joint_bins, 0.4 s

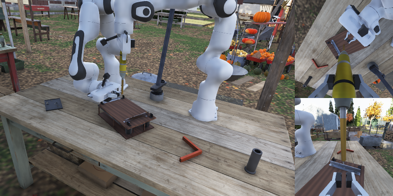R joints -1 19 17 145 103 81 15, 438 -55 178, 0 100 0, 100 0 0, 8. L joints 42 -4 4 114 0 71 -3, 436 -21 397, 0 1 -100, -75 -66 -1, 34. Camera 1263 511 648, -82 -38 -43, -45 89 8

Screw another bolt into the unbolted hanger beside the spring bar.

126 117 123 133 118 119 134 29 128 128 128 128 128 128 128 0
